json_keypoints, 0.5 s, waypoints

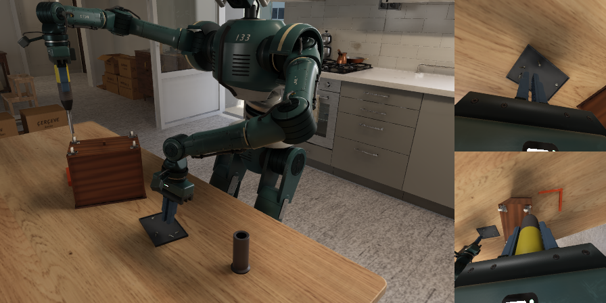R 549 -287 366, 0 -1 -100, -18 -98 1, 37. L 467 129 56, 16 -9 -98, 20 -97 12, 7. Base. Camera 886 822 577, -63 -68 -38, -74 68 1
{"right": {"points": [549.3, -286.6, 486.4, 554.5, -259.1, 366.2, 544.2, -315.5, 366.5]}, "left": {"points": [448.0, 140.1, 174.5, 469.7, 115.9, 58.2, 464.1, 142.5, 54.8]}, "base": [0.0, 0.0, 0.000]}

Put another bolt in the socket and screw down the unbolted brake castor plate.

{"right": {"points": [548.6, -286.4, 488.3, 551.0, -276.6, 368.3, 547.3, -297.1, 368.3]}, "left": {"points": [443.0, 135.8, 149.8, 466.4, 125.0, 31.7, 463.1, 153.1, 31.9]}, "base": [-0.1, 0.0, 0.000]}
